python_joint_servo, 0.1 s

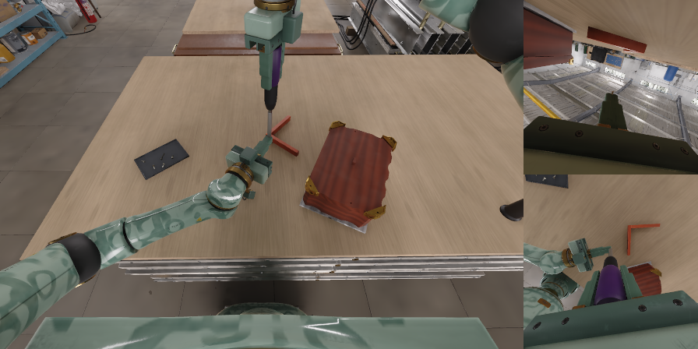R joints 116 6 -93 63 144 -118 37, 569 -20 290, 0 -1 -100, 87 -50 1, 34. L joints 41 24 -68 100 -42 -41 -80, 562 -16 108, 86 -50 -1, 50 86 0, 0. Torso joints 263. Base. Head 0 56. Camera 169 0 526, 56 0 -83, 0 -100 0
right.servo_j([2.026, 0.103, -1.623, 1.102, 2.507, -2.058, 0.648])
right.gripper.move(0.034)
left.servo_j([0.720, 0.419, -1.194, 1.754, -0.725, -0.713, -1.403])
left.gripper.move(0.000)
torso.move(0.263)
base.move(0.000, 0.000, 0.000)
head.move(0.001, 0.978)

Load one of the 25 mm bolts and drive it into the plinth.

right.servo_j([2.032, 0.100, -1.625, 1.096, 2.517, -2.067, 0.649])
right.gripper.move(0.024)
left.servo_j([0.718, 0.418, -1.192, 1.755, -0.732, -0.714, -1.400])
head.move(0.003, 0.976)
